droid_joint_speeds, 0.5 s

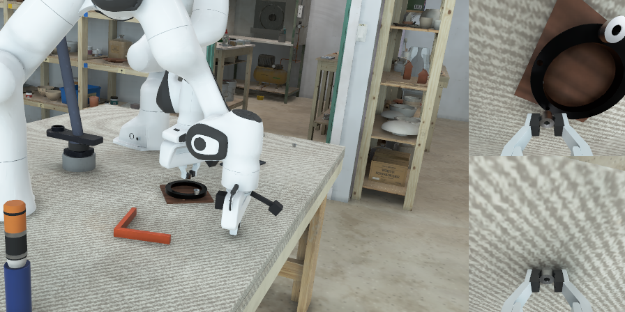R joints 38 38 -18 119 25 26 -8, 599 -176 16, 0 0 -100, 17 -99 0, 16. L joints 8 24 31 143 -39 19 51, 368 34 45, -1 0 -100, -39 -92 1, 16. Camera 952 -1217 528, -32 90 -29, 93 36 9

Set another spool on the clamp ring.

[0.00, 0.00, 0.00, 0.00, 0.00, 0.00, 0.00, 0.85, 0.06, 0.04, -0.06, -0.02, -0.06, -0.03, 0.05, 0.84]
